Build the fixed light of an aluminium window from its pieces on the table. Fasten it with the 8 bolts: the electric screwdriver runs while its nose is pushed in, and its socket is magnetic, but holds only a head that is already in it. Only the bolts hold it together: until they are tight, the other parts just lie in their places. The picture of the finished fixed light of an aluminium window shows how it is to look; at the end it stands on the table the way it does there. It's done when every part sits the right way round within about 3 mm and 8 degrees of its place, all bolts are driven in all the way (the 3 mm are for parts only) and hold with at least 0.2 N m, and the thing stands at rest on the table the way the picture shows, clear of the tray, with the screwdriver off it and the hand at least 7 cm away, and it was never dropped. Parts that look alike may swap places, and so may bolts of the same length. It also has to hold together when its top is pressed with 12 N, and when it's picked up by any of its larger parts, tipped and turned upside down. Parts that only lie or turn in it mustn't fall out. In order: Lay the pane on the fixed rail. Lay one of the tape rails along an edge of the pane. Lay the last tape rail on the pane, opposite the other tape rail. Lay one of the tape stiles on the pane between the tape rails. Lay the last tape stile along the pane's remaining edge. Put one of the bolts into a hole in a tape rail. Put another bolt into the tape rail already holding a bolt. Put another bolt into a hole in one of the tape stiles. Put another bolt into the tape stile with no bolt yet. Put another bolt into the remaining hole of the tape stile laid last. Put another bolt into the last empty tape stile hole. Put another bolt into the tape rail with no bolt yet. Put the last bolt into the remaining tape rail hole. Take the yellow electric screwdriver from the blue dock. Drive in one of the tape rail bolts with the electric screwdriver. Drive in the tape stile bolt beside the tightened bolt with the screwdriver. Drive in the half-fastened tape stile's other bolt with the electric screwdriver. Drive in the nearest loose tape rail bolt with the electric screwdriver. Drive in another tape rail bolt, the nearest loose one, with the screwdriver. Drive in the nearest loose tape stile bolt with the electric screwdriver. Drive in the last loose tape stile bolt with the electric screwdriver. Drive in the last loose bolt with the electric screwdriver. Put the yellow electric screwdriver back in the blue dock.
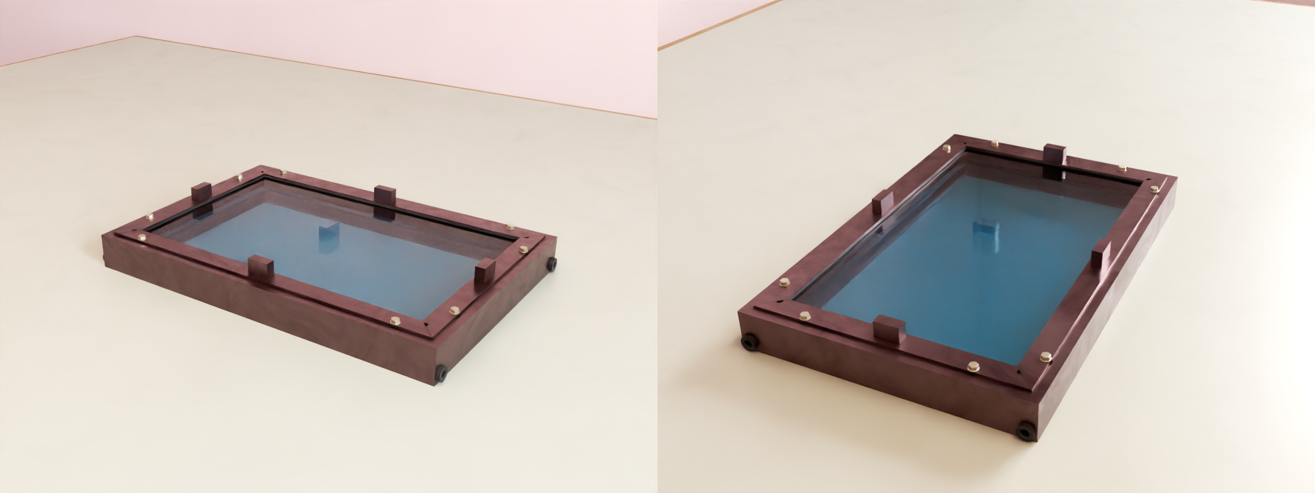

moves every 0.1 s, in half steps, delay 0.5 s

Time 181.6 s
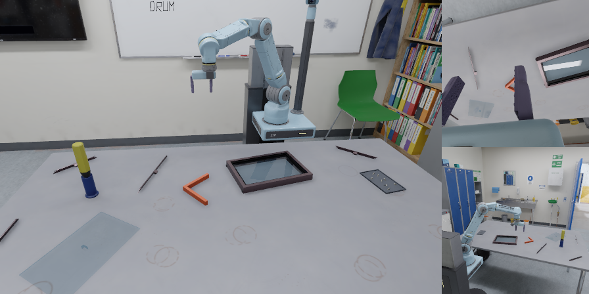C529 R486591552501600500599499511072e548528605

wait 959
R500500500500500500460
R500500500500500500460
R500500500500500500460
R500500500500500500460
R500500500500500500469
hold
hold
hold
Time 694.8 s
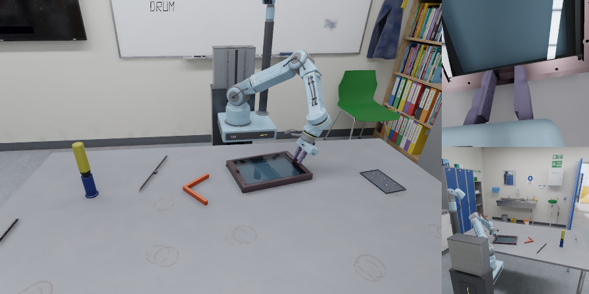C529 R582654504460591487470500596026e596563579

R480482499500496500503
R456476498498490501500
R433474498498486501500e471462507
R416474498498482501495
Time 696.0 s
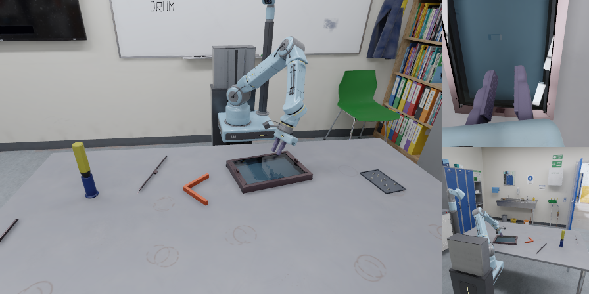C529 R552644503462589476449502586024e580547579

R402504495496478506500
R398506497498480505500
R402506497498480505500
R405504498497482508500
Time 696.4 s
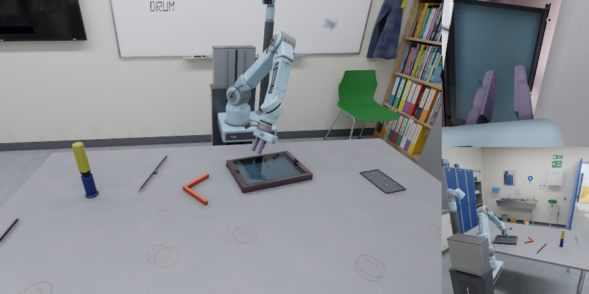C529 R527643502463587467435501576024e567542575

R408502500497482508500
R406502496497482508500
R399500494497480508500
R401502493497480508500
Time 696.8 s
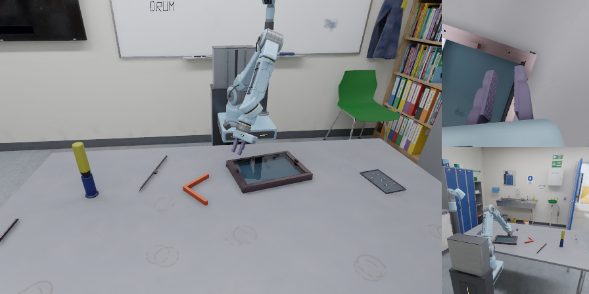C529 R508644501465585460425500566024e551539569

R403504495495482508500e412504489
R402508497495482508500
R400512498495480510500
R400514498495480510500
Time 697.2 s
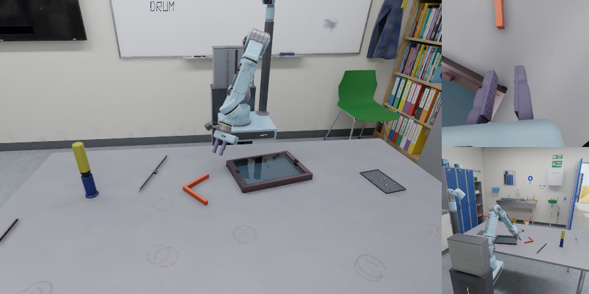C529 R487644501465582454417496555024e535539565

R402516497495482510500
R400516498495482510500
R402518497495482510500
R405524498495484510500
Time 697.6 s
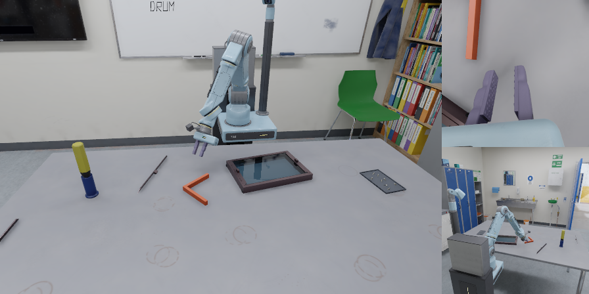C529 R465646500467577446410492543024e516541563

R414526499495484510500
R435520498497488510500
R454510498498492507500
R480504499
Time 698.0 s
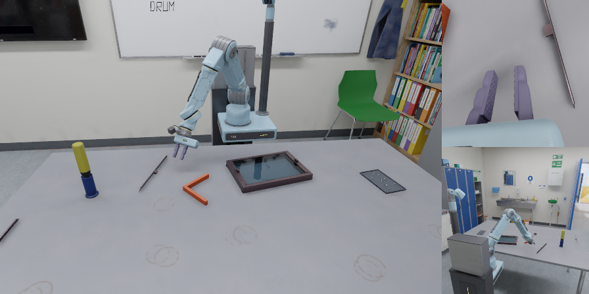C529 R444650499469573439406485530024e499547561

hold
hold
hold
hold
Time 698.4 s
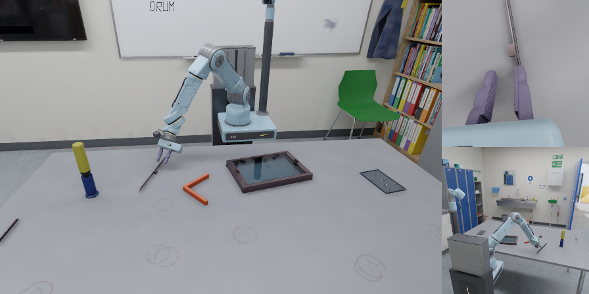C529 R428654499470570435405479522024e488554559

hold
hold
hold
hold
hold
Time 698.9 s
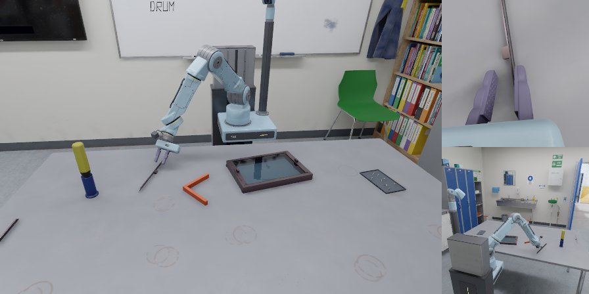C529 R428654499470570435405479522024e487555559

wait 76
R497504499
R499508496
R499516496
R498520494
R497522493
R497518493
R498510494
R499506496
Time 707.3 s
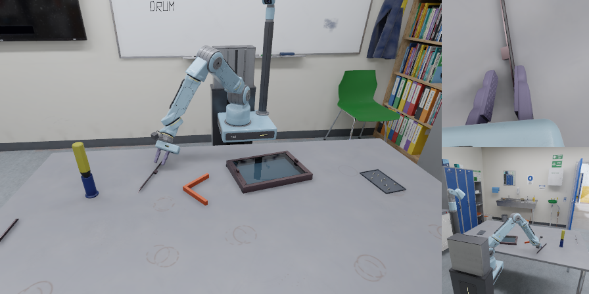C529 R428657498470570435405479522024e487556557

R499502496
R499500498
hold
R501500502500500500476
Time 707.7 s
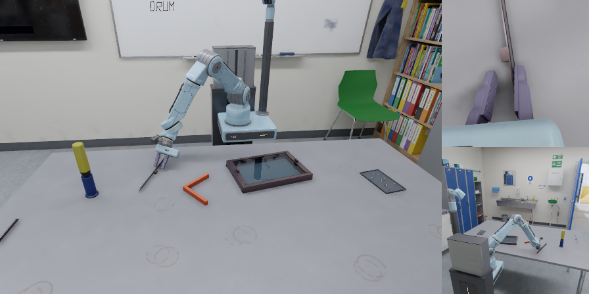C529 R428660497470570435405479522024e486560555

R500500500
hold
hold
hold
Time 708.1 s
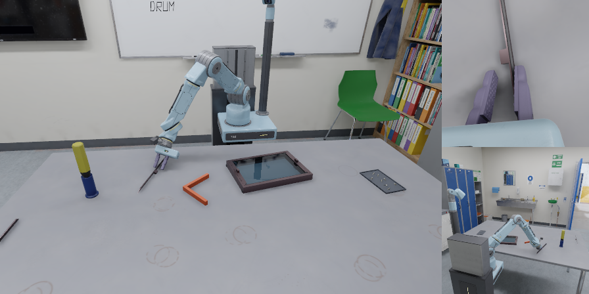C529 R427660496470570435405479522024e486560555

hold
hold
hold
hold
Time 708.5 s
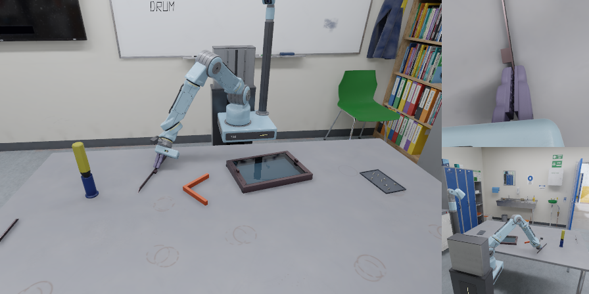C529 R427660496470570435405479522002e486560555

hold
hold
hold
hold
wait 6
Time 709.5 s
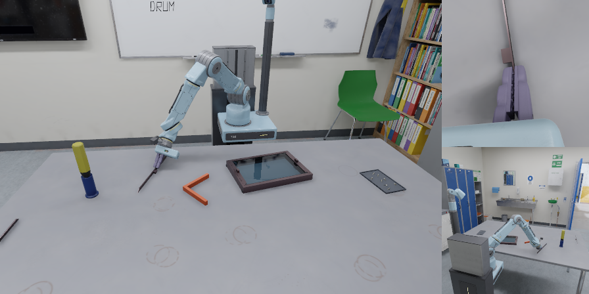C529 R427660496470570435405479522002e486560555

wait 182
R500494500
R500484500497500499500
R503472501493504492500
R507464502489510483500
R515462501480518471500
R523462499473524459500
R530472499472524455500
R534484500472522455500e470486538
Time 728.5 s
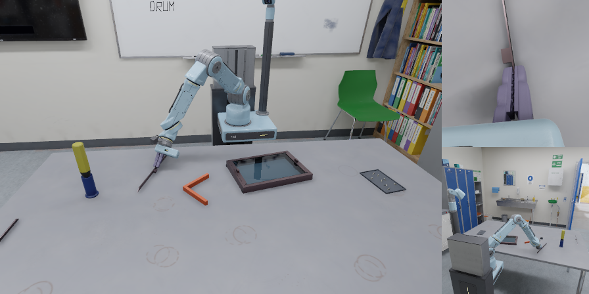C529 R428657497471569433404482523002e486557557

R537500501474522454500
R534510504476522454500
R531524503477522451500
R524534501476520449500
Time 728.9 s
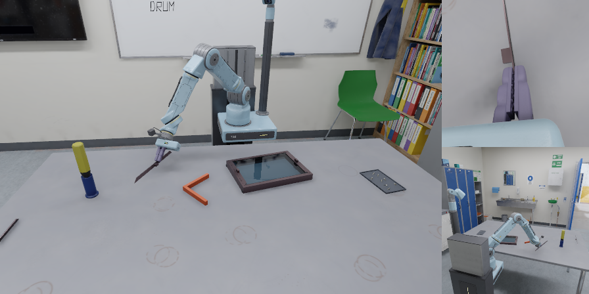C529 R432649497478563426409514539002e481551566

R515538501479516457500
R509538501482512466500
R504530500490508480500
R501524502496504491500
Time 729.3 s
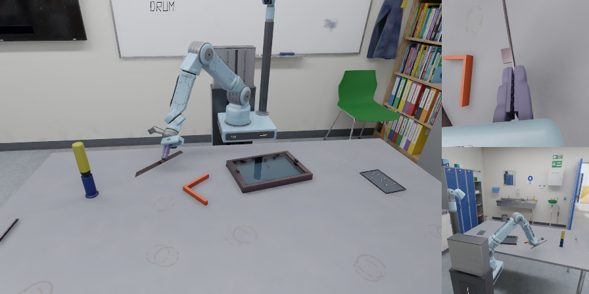C529 R439650497484556419425547547002e474552571

R502512499
hold
R500500500
hold
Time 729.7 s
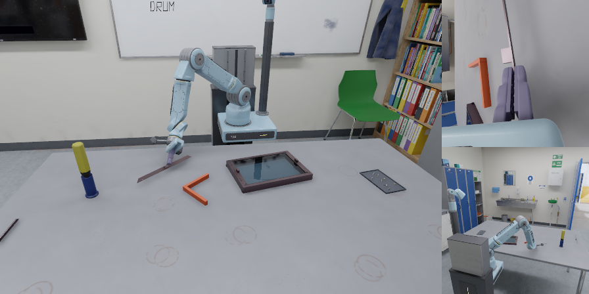C529 R442659497490548413450574546002e464560572

hold
hold
hold
hold
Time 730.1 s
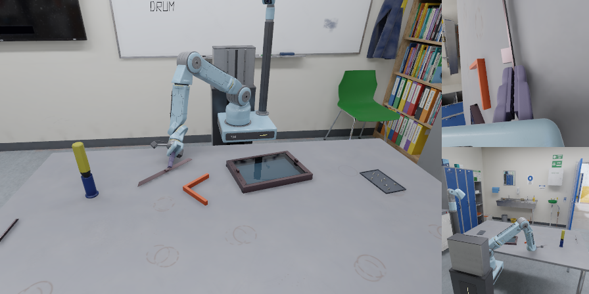C529 R443660497490547412451574546002e463562571

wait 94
R500500500500500500514
R500500500500500500508
hold
R496500501
R493500505
R490500508
R489498511
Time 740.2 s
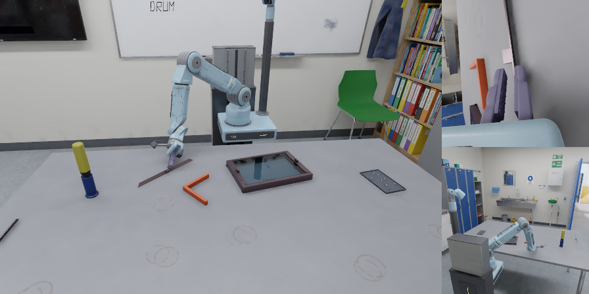C529 R442660497490547412451574546013e463562571

R489494511
R490488508e490492519
R492484507
R492484507
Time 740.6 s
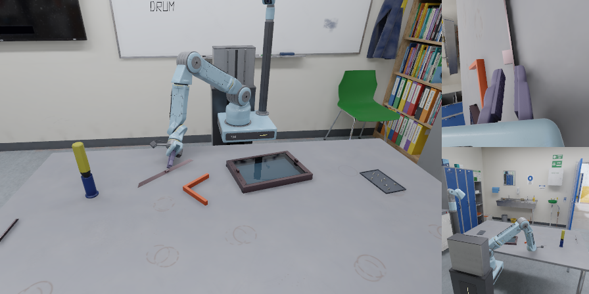C529 R441660498490547412451574546014e463562572

R497486503501500497500
R498486501503502497514
R499486496510506492500
R502490493519512482500
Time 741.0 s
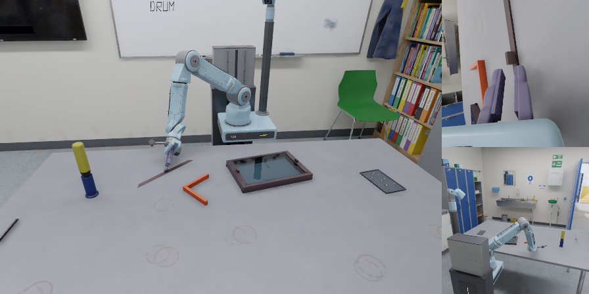C529 R439658500490547412451574546014e461560575

R502496493527520476500
R503502492534528472500
R505504492536530471500e510488503
R502504495531528475500
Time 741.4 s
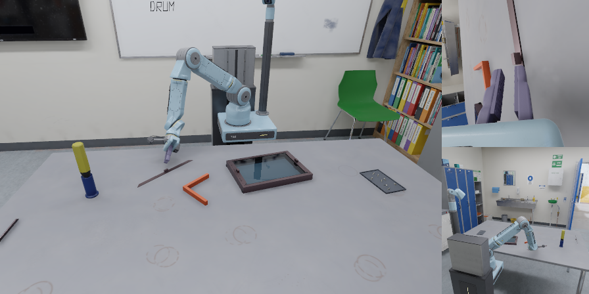C529 R438655500490551414455574549029e463557577

R500504496527526481500
R500504494530530482500e463520521
R500502494536536482500
R504502494538538481500e500518478
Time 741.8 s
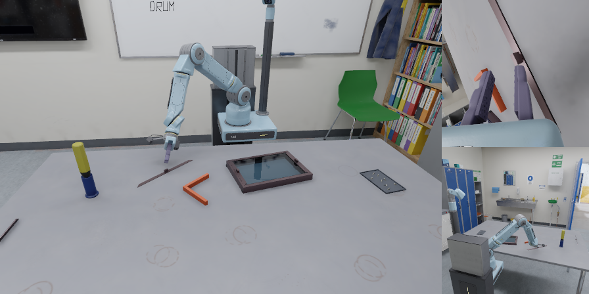C529 R439655498489571431481567572028e467553577

R506502493537540484500
R506502493538544487500
R504502494539548491500
R502500495538546494500
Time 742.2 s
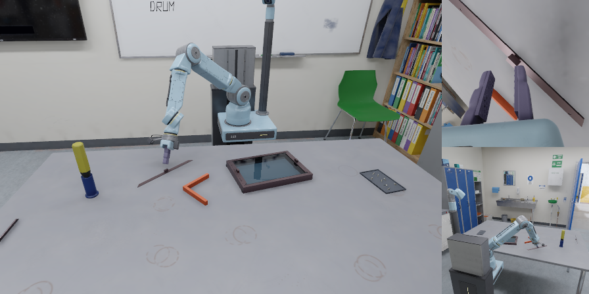C529 R439656497486589456512546588028e460557580

R502498495538544498500
R503498497530538501500
R505498496525530503500
R501498497517520504500
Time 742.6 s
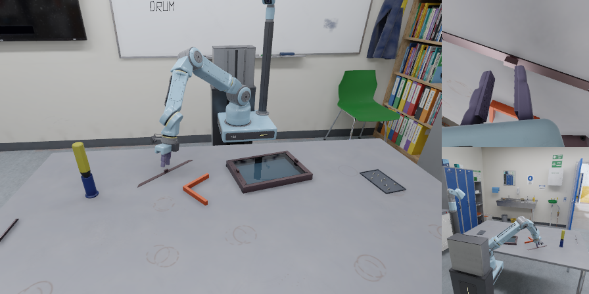C529 R440656496486597483541522589028e466561570

R499502498507508502500
hold
R499500503
hold
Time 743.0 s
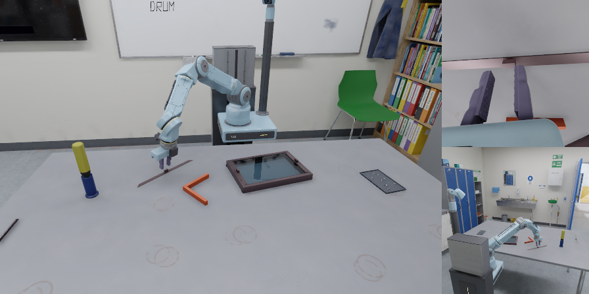C529 R441656495485598510565502576028e473568558

hold
hold
hold
hold
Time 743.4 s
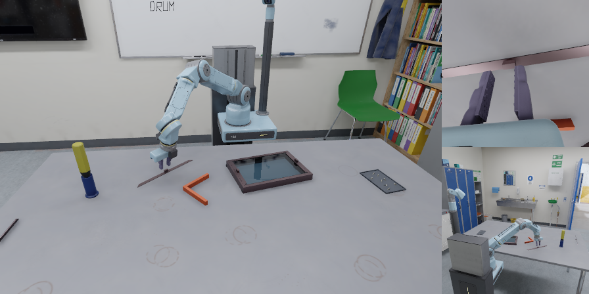C529 R441656494485598514568500574028e474569556

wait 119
R499504498
R499510498500502500500
R500516500
R500520500501502502500
R498520501
R497516499500502500500
R498512501
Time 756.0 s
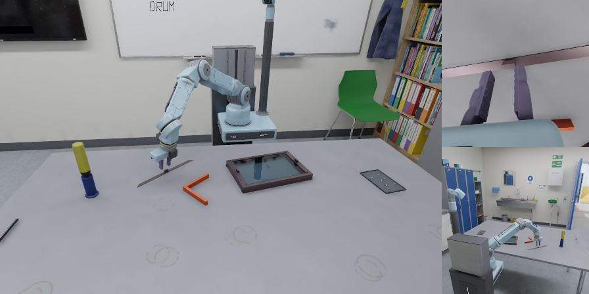C529 R441657494485598514568500573028e474570556

R500508500
R500506500
R500502500
R500500500500500500472
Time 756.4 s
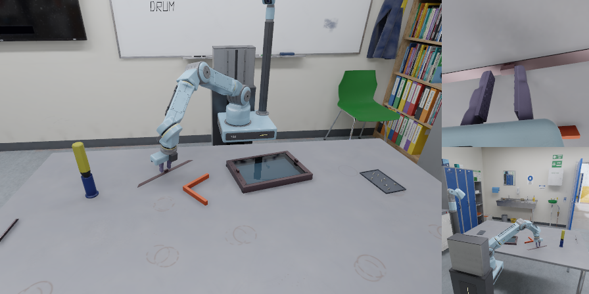C529 R441661494485598514569500572028e473572555

hold
hold
hold
hold
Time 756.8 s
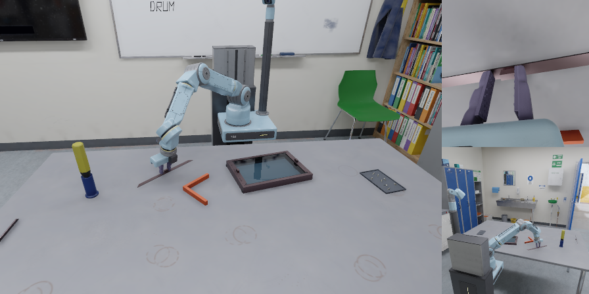C529 R441662494485598514569500572028e473573554

hold
hold
hold
hold
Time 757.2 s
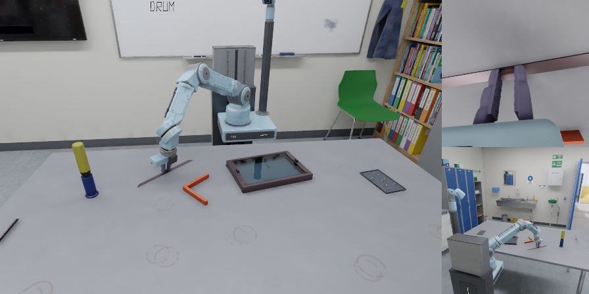C529 R441662494485598514569500572017e473572554

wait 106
R502492499
R504484500
R520470496500502500500
R538462492500506500500
R558458488500508500500
R570462488500508500500
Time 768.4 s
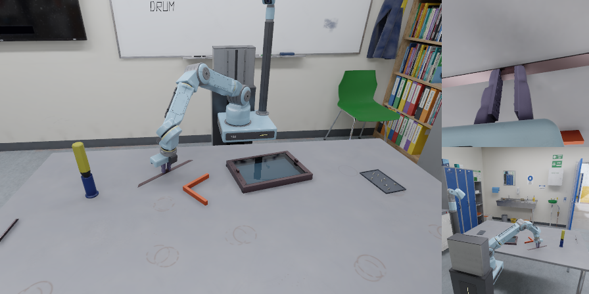C529 R441662494485598514569500572017e473572555

R580468484500510500500
R588472483500512500500e540478493
R592478482500512500500
R593480481500510500500
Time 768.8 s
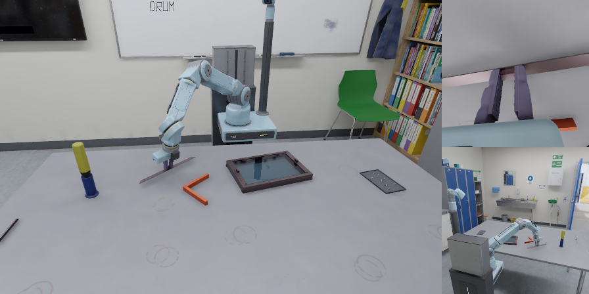C529 R448654493486598515572500569017e478567555

R595484480502510499500
R597482479500512500500
R593486481500512500500
R590492482500510500500
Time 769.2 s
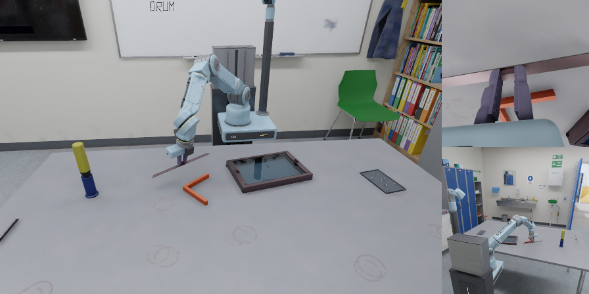C529 R465648490486598515577501564017e487561553

R587496481499510498500
R587494481499510498500
R590492482500510500500
R595490485500512500500e544508485
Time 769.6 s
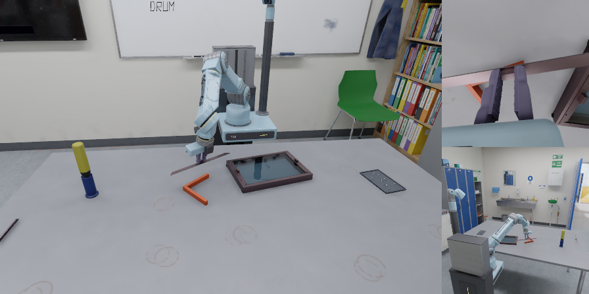C529 R486644485487598517582501557017e498559550

R597492486500512500500
R593496485500510500500
R595498485500510500500
R596500482500512500500
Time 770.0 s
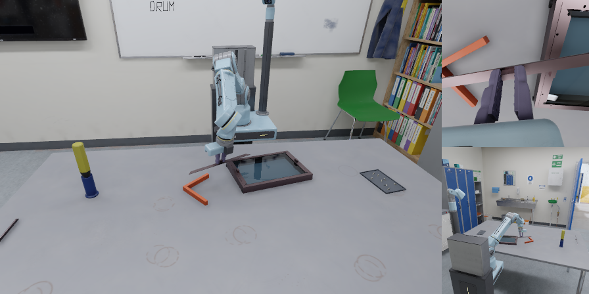C529 R507642481489598518587500550017e509560547

R596504482500512500500
R590510484500510500500
R586516484499510498500
R587520481499510498500
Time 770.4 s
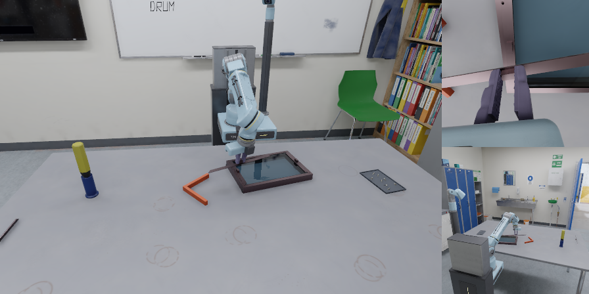C529 R528641478491598519591501542017e519562544

R569518484500508500500
R546512491500506500500
R522506496
hold
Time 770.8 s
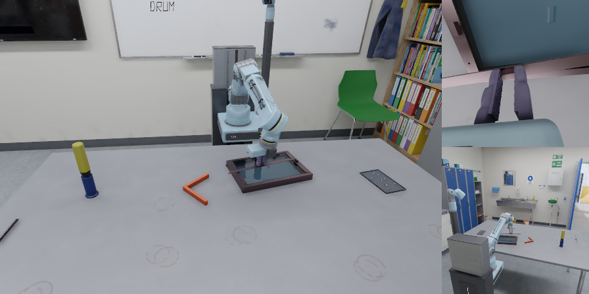C529 R546643475492598519593501536017e531569539

hold
hold
hold
hold
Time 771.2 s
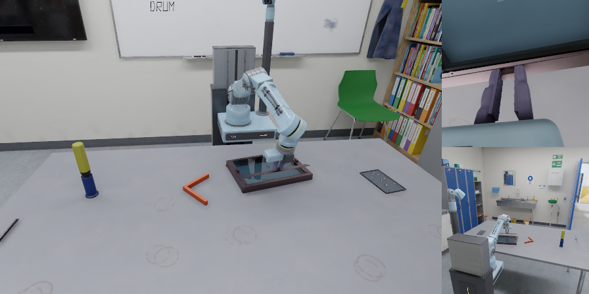C529 R559646472493598520595501530017e538575537

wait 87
R500504500
R499516498
R499526498
R497530497
R495526498
R497520497
